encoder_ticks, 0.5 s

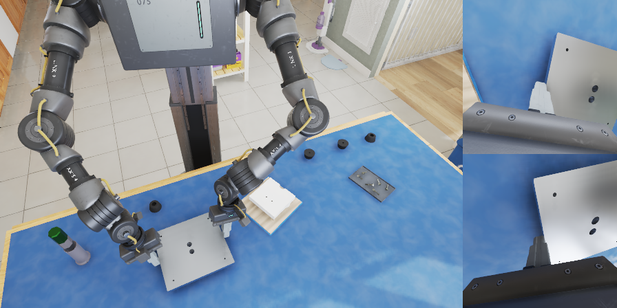R joints 61 14 -100 54 -45 -6 -73, 588 -121 40, 13 25 -96, -36 91 19, 0. L joints 53 19 -93 78 -48 -38 -29, 509 106 35, 26 -11 -96, 29 -94 19, 0. Torso joints 895. Base. Camera 935 114 929, -66 3 -75, 7 100 -2
2745,2205,906,2663,1539,1980,1213,0,2646,2265,993,2940,1501,1616,1722,0,895,0,0,2048

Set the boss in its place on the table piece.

2782,2242,939,2782,1492,1962,1263,0,2679,2282,1032,3033,1429,1600,1792,0,896,0,0,2048
